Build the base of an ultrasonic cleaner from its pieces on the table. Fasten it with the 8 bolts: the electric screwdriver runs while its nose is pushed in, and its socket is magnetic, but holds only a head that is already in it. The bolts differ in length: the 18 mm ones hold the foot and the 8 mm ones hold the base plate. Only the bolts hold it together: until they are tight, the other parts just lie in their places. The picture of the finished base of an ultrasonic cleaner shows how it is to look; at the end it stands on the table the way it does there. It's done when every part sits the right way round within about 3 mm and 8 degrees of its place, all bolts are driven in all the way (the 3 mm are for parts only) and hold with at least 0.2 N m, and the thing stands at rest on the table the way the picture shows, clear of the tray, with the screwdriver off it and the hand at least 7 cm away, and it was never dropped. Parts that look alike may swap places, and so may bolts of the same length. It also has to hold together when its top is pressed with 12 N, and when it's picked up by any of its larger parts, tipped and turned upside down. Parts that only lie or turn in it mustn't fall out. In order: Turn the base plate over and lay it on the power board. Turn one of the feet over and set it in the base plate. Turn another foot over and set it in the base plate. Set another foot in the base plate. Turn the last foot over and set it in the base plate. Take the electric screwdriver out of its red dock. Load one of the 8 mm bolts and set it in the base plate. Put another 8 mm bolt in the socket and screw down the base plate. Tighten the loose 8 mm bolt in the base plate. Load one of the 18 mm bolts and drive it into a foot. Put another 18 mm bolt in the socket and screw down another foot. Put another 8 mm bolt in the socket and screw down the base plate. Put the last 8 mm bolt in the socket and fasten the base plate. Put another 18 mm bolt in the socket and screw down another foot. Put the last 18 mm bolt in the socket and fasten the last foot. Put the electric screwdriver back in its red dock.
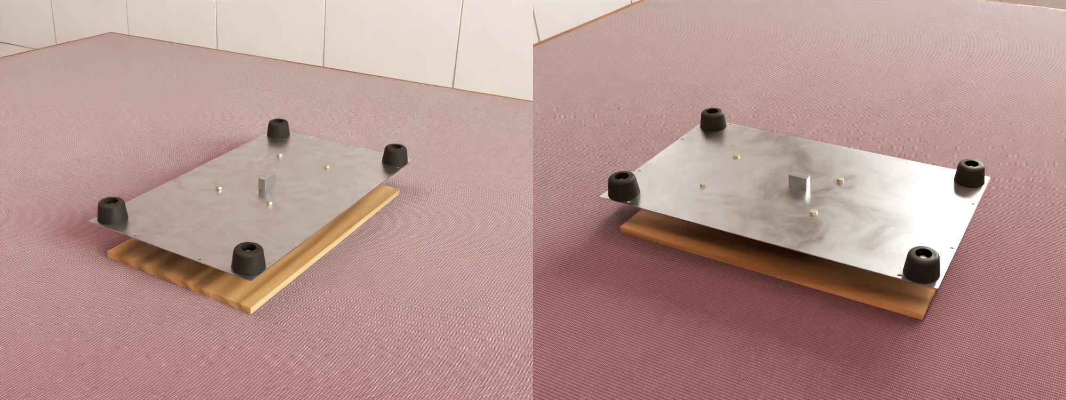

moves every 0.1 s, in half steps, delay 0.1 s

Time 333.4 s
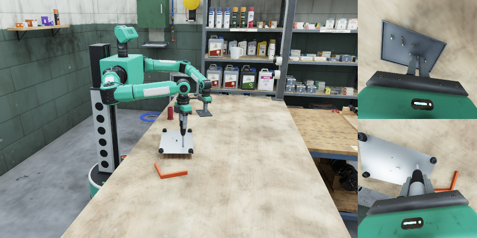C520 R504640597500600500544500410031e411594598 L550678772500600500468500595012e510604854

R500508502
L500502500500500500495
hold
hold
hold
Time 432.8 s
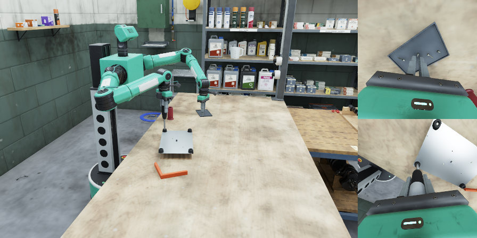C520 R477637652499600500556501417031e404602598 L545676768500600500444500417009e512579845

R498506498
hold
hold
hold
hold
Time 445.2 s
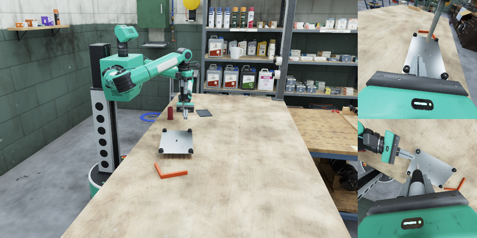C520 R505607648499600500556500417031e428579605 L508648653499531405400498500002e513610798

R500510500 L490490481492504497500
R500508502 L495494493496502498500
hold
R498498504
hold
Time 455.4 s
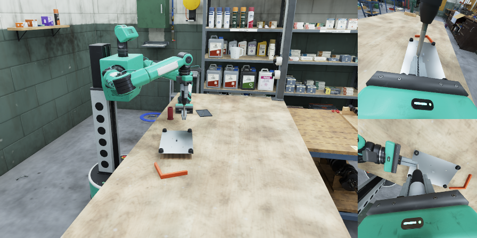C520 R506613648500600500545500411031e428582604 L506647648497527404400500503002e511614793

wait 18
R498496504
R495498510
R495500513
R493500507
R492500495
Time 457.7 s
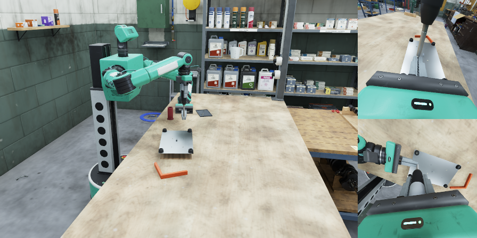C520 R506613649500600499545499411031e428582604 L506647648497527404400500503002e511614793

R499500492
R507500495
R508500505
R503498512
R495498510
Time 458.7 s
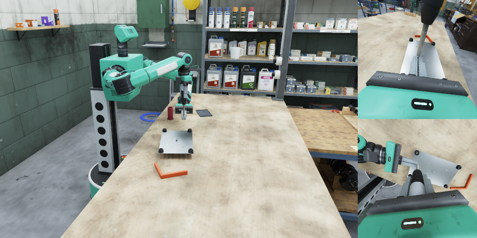C520 R506613648500600501545501411031e427582604 L506647648497527404400500503002e511614793

R501498510
R495498508
R494498503
R496498498
R500498498
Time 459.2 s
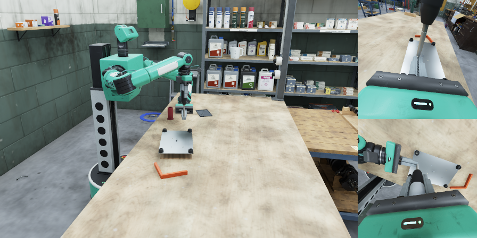C520 R506613649500600499545499411031e428582604 L506647648497527404400500503002e511614793

R504498500
hold
hold
R498498502
hold
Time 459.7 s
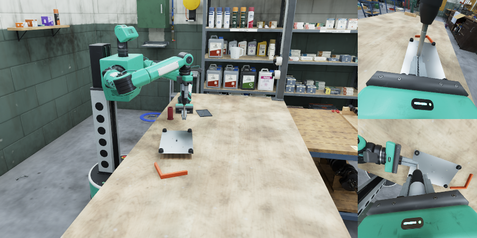C520 R506613648499600500545501411031e429582604 L507647648497527404400500503002e511614793

hold
hold
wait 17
R498498502498508498500
R498498502498520498500
R498498502498546498500e500494500
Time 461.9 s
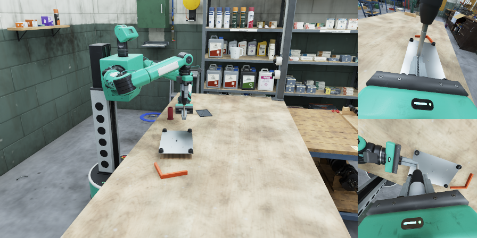C520 R506613648499600500543501410031e428582604 L506647648497527404400500503002e511614793

R500498502498578500500
R500498504498596500500
R500498504498600500500
R498496502498602498500e500492502
R498494502498602500500 L498496504
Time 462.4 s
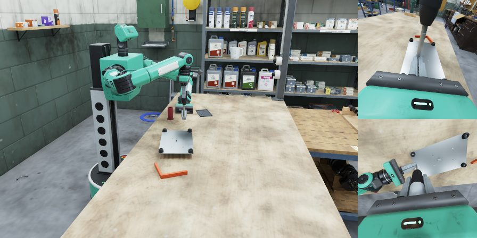C520 R506613648499600500475500403031e428581604 L506646648497526404400500503001e511614793

R498494502498552500500
R498496502498468500500
R498498502498414498500
R498498502498398498500e504502500
R500498502498396500500
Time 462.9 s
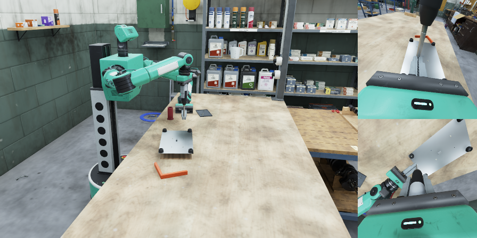C520 R506613648499600500463500407031e428581604 L506646648497526404400500503001e511614793

R500496502498398500500
R498498502500420500500
R498498502500454498500
R498498502500486498500
R498496502500512500500
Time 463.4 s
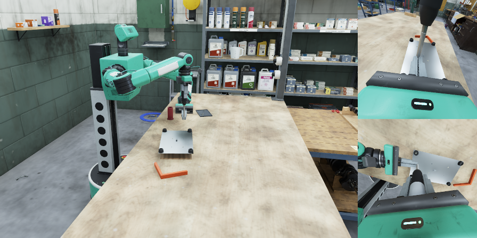C520 R506613648499600500539500408031e428582604 L506646648497527404400500503001e511614793

R498496504500518500500
R500498504
hold
hold
hold
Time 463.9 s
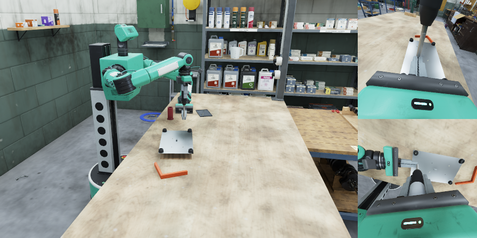C520 R506613648499600500532500405031e428582604 L506646648497527404400500503002e511614793

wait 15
R498496502
hold
R496494502
hold
hold
R500496504498500500500
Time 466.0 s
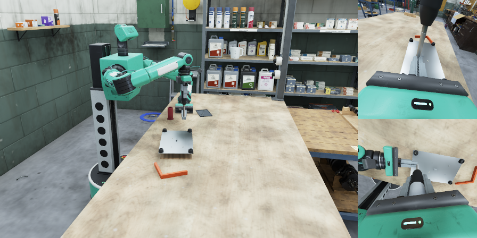C520 R506613648500600500532500405031e428582604 L506646648497526404400500503002e511614793

hold
hold
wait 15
R498494502
R498492502
hold
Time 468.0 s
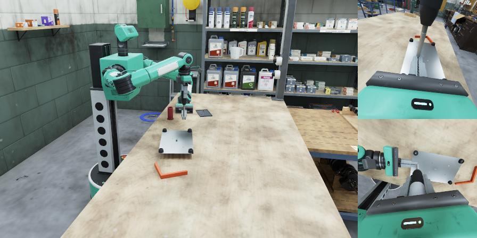C520 R506613648500600500532500405031e428582604 L506646648497526404400500503002e511614793

R498492502
hold
hold
R498494502
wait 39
L498500504502500500514
L498500504502500500508
hold
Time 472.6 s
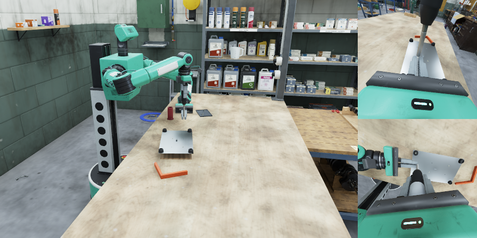C520 R506613648500600500532500405031e428582604 L506646648497527404400500503015e511614793

L499498508
L500496516
R498496502 L503498528502496502500
R496496498 L506500539503492506500
R496500485 L511502545507486513500
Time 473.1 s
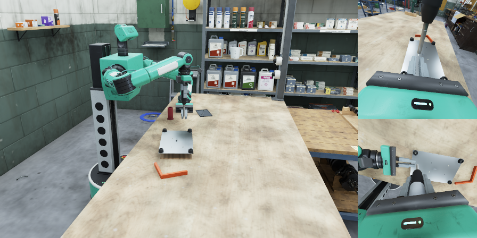C520 R506612648500600499532500405031e428582604 L507646651498528404400499502009e512614796

R495508471 L517506548510482517500
R495524455 L519510550514478520500e500522538
R494536443 L521512552516474522505
R493542437 L520510554516472522500e498520536
R495544437 L522510557514472522500
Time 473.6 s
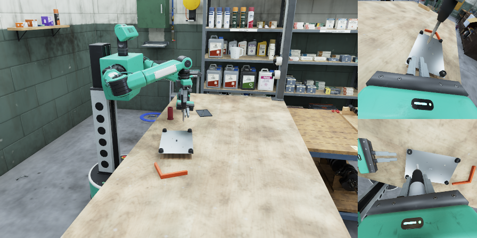C520 R505618638500600500532500405031e423585602 L512649664510538408403484483011e512622808

R496542447 L522512557514474524497
R496540459 L522516559514474524500e501502530
R499536476 L524514557514472522500
R497530488 L522514555516474522500
R498524498 L522514557516474524500
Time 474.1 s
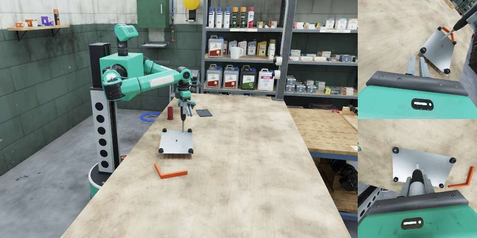C520 R505631624500600500532500405031e416590599 L519653681523555420417468454011e511625818

R498518504 L526512559514472524500
R497510506 L524512559514472522500e503494524
R498506504 L524512561514472522500
L522512557514472522500
L522514555514472522500
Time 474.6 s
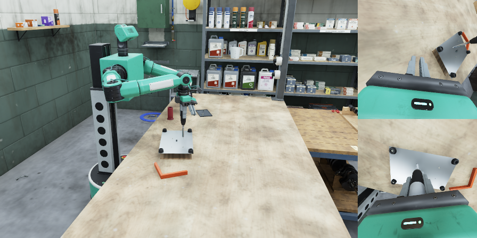C520 R505636624500600499532500405031e416591599 L525657696529570434440459431011e511624826

L522516559514472522500e502488518
L522514561514472522500
L522512563514472520500
L520512560514472520500
L520512560514472522500
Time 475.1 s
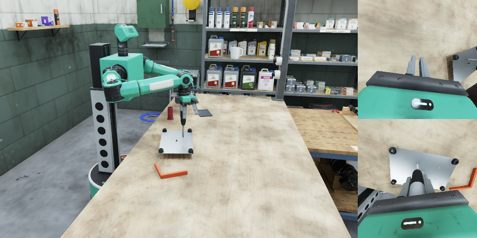C520 R505636624500600499532500405031e416591599 L531662712529583452469460414011e511622832

L520512558516472522500
L520510558516472520500
L520510558514472520500
L520512560516470520500
L518512560516472520500
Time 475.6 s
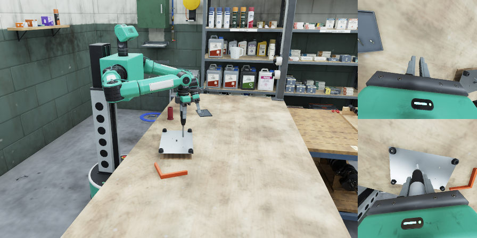C520 R505636624500600499532500405031e415591599 L536665726522592468497468405011e511621835

L518510562516472518500
L517510566516472518500e501488512
L517512564518472518500
L520512562518472518500
L518512556516474516500
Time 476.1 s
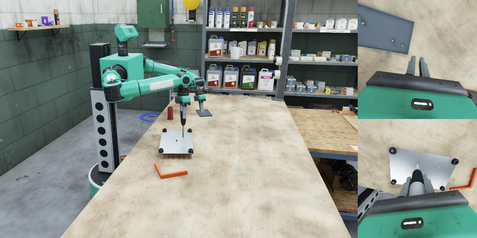C520 R505636624500600499532500405031e415591599 L541668742511599488527485405011e511618839

L517512550513478513500
L512520537509484511500
L510526523507490507500
L505522511
L502514504
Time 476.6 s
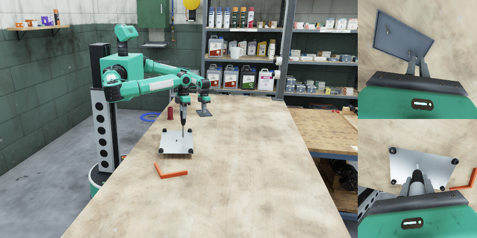C520 R505636624500600499532500405031e415591599 L545673753500600500545500411011e511619840

hold
hold
L498498502
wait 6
L498498502500498500500
hold
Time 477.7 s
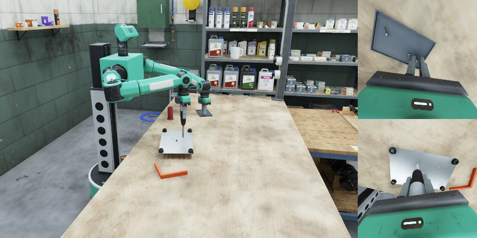C520 R505636624500600499532500405031e415591599 L546676754500600500545500411011e511620840

hold
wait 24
R500498504
R499502506
R499502506
R498500504
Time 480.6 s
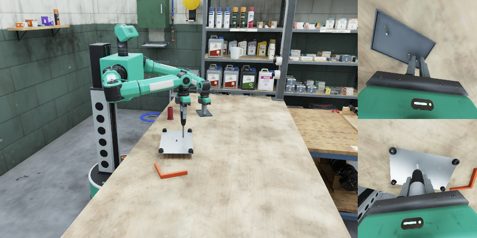C520 R505637625500600499532500405031e416591599 L546676754500600501546500411011e511620840

R498500502
hold
hold
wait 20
R498498502
R496498504
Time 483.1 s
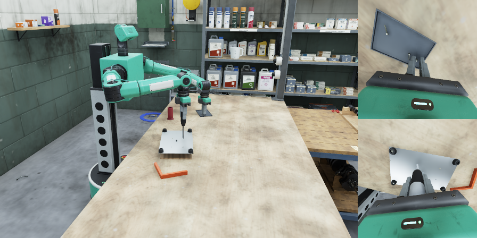C520 R505637625500600500532500405031e416591599 L546675754500600501546500411011e511620840

R494500503
R494498501
R496494498
R500494500
R504496504
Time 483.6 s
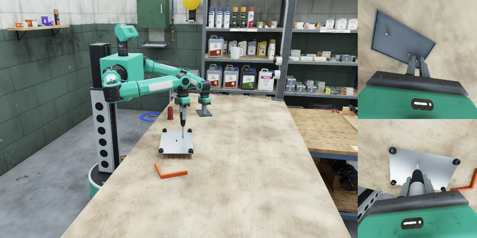C520 R504637625500600500532500405031e415592599 L546675754500600501546500411011e511620840

R501496508
R495494508
R492494503
R494494497
R498496496
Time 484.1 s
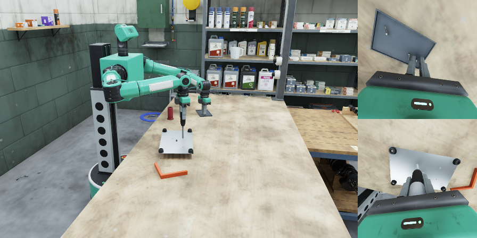C520 R504637625500600499532499405031e415592599 L546675754500600501546500411011e511620840

R502498502
hold
R500496504
hold
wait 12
R498500504
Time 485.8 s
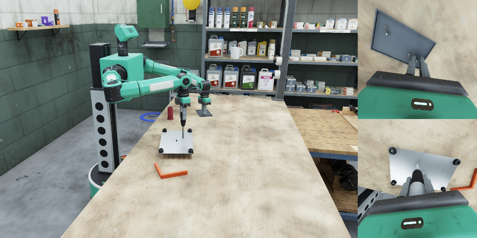C520 R504638625500600499532500405031e415592599 L546675754500600501546500411011e511620840

R498506504
R498506502
R498508502
R500510502
hold
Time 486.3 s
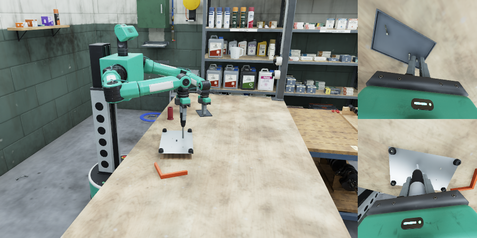C520 R504639625500600499532499405031e415592599 L546675754500600501546500411011e511620840

R498508502
hold
hold
hold
hold
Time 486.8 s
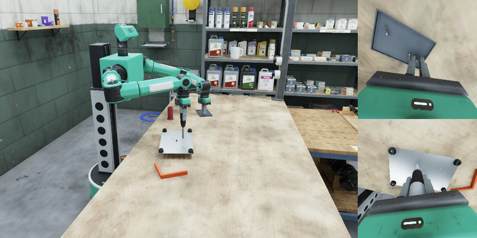C520 R504639625500600499532499405031e415592599 L546675754500600501546500411011e511620840

hold
hold
hold
Re506532503
R498508502 Le500498498
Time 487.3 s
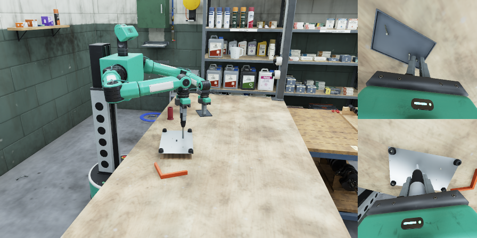C520 R504639625500600499532499405031e415592599 L546675754500600501546500411011e511620840

Re504516500
R498506502 Le498492498
Re504512500
Le498494498
R498510502e504512500
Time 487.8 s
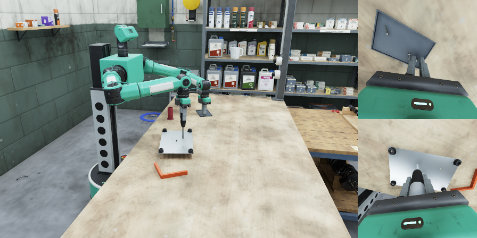C520 R504639625500600499532499405031e416595599 L546676754500600500546500411011e511620840

Le498492498
Re504512500
Le498494498
Re504512500
Le500492498
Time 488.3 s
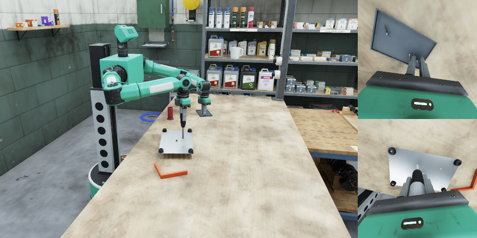C520 R505639625500600499532499405031e416595599 L546675754500600501546500411011e511621840

R498510502e504512500
Le498492498
R498508502e504510500
Le498494498
R498510502e504512500
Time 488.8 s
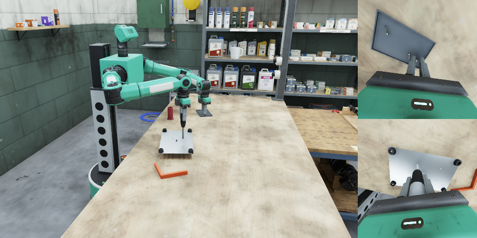C520 R504640625500600499532499405031e416595599 L546676754500600500546500411011e511620840

Le498494498
Re504512500
Le498492498
Re504512500
Le498492498
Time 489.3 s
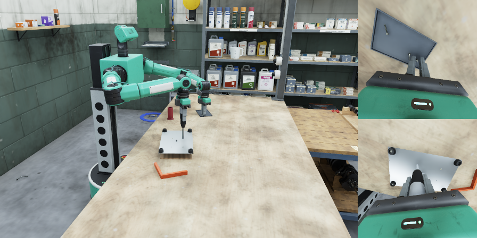C520 R505639625500600499532499405031e416595599 L546675754500600501546500411011e511621840

R498510502e504512500
Le498494498
Re504512500 L498504502
R498506502 L500500502e498496498
Re504512500 L496512502
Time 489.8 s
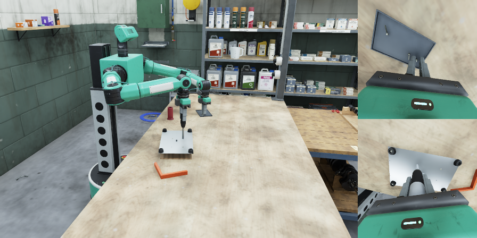C520 R504640625500600499532499405031e416595599 L546676754500600501546500411011e511620840

L500506500e498498498
Re504512500 L496514502500500502500
R498508502 L498502502e496496498
Re504512500 L496508504
R498506502 Le498496498
